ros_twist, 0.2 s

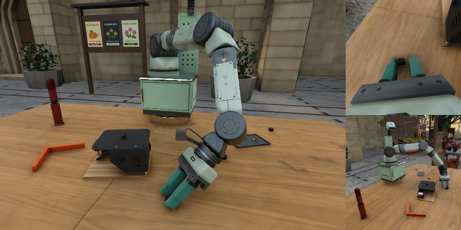R 579 140 18, 37 -61 -70, -85 -52 0, 34. Camera 934 229 353, -92 -21 -32, -22 97 0

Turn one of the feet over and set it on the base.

twist: {linear: {x: 0.005, y: -0.009, z: -0.003}, angular: {x: 0.61, y: 0.38, z: 0.00}}
gripper: {position: 0.034}
